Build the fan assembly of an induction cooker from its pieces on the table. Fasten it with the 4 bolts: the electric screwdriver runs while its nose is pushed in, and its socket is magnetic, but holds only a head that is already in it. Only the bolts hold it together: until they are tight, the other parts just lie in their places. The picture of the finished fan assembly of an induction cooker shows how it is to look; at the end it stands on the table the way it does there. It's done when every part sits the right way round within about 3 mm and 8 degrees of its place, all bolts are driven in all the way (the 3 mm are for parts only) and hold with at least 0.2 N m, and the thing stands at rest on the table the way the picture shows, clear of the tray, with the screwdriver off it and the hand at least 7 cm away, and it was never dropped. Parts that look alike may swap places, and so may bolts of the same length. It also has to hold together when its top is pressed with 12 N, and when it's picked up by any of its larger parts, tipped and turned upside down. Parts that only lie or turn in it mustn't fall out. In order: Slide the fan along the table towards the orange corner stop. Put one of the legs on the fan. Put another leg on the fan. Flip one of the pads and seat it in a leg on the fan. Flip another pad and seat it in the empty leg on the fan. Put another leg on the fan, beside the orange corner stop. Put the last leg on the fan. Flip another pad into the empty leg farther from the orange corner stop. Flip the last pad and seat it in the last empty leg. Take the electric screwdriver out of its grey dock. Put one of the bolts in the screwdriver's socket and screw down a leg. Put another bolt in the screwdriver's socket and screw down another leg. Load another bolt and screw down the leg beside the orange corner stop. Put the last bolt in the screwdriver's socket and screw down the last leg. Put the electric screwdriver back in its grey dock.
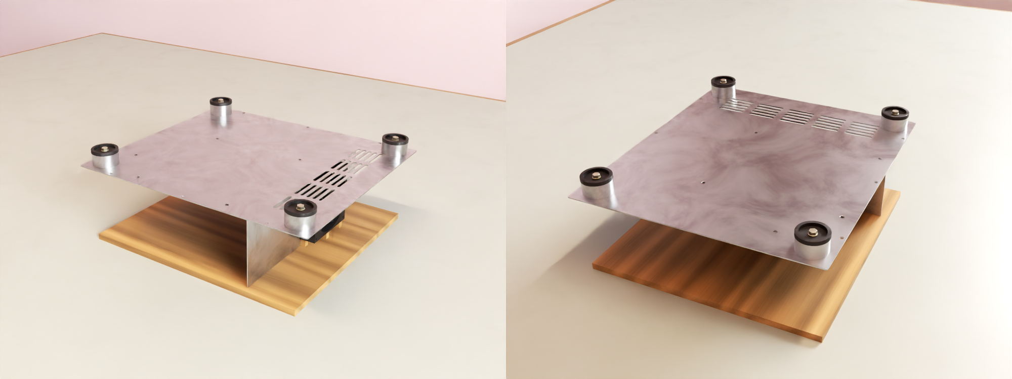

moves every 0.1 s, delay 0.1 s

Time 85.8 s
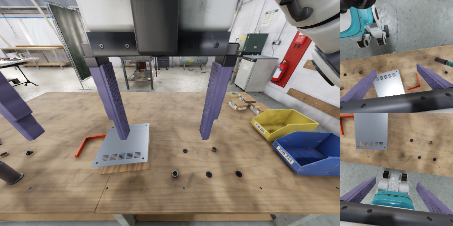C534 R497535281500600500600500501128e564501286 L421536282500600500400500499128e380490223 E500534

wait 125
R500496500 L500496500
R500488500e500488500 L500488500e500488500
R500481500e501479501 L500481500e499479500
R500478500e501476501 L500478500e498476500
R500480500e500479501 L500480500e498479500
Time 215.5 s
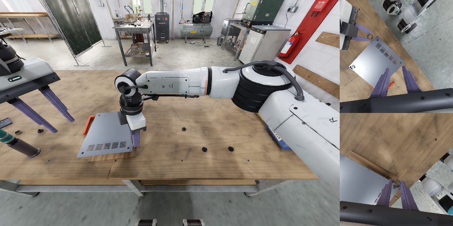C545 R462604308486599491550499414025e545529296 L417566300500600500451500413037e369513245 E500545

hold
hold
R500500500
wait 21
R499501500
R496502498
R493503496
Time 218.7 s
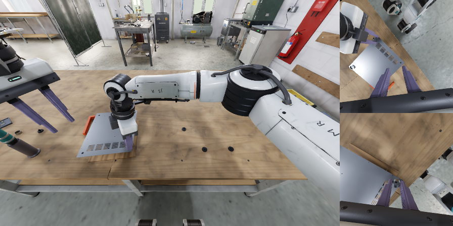C545 R456606305485598491550500414025e539531295 L417566300500600500451500413037e369513244 E500545

R499504499
R500504500
R500504500
hold
R500501500
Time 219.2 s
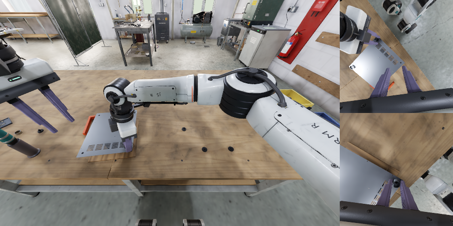C545 R455609305485598491550500414025e538532295 L417566300500600500451500413037e369513244 E500545

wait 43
R500501500500500500514
hold
hold
hold
hold
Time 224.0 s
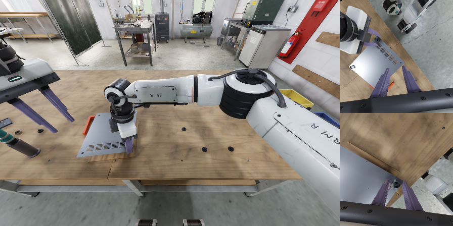C545 R455609305485598491550500414039e538532295 L417566300500600500451500413037e369513244 E500545

R500497500
R500493501500500500487
R500487501
R502482500
R515478501
R531476503501500499500
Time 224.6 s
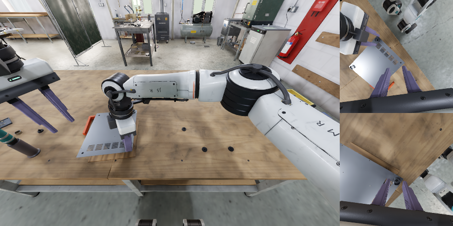C545 R455604305485598491550500414029e539529295 L417566300500600500451500413037e369513244 E500545

R543483504501500498500
R549493504
R553500505500500498500
R554502506501500497500e545494498
R553504505501500497500
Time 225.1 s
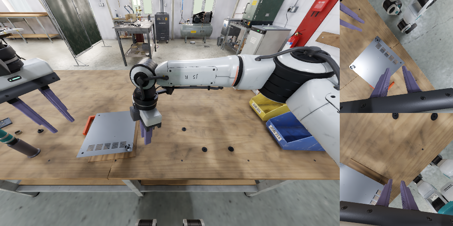C545 R479596307487599493550501413026e561523297 L417566300500600500451501413037e369514244 E500545

R553506504500500497500
R553507504500500497500
R552507504501500497500
R552508504501499497500e539499486
R551508504501500497500
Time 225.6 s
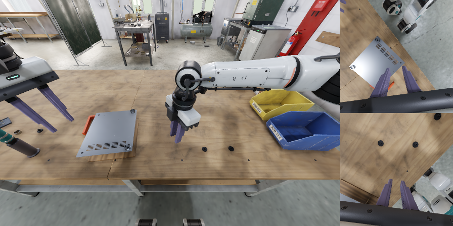C545 R508599310491600496550501413026e586522293 L417565300500600501451501413037e369513244 E500545

R551508504
R551509504500500497500
R552509504501500497500
R552509503501500497500
R552509503501500497500e530502474
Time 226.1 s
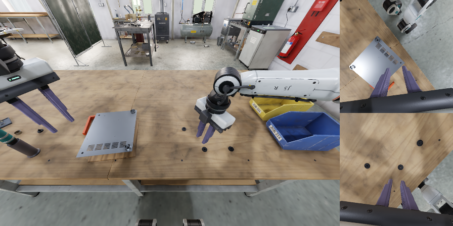C545 R537604312495600498550501414026e607525282 L417566300500600500451500413037e369513244 E500545

R552509505
R551507505501500498500
R550507505501500497500
R546505505
R541504504e514501480
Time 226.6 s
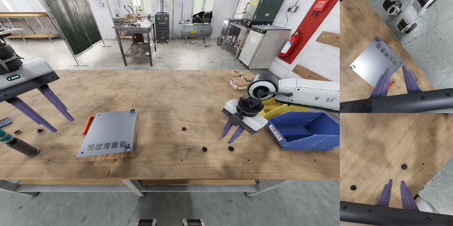C545 R565608315499600500550500414026e622527267 L417565300500600501451501413037e369513244 E500545

R530503503500500499500
R518502502
R508501500
R502500500
hold
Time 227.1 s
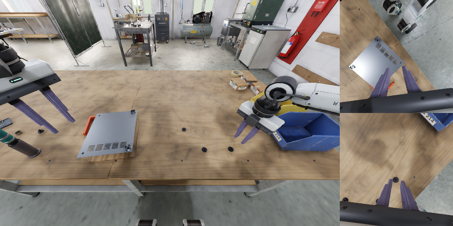C545 R580611316500600500550500414026e627529259 L417566300500600500451500413037e369514244 E500545

hold
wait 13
R499503499
R498507499
R496513498
R493519496
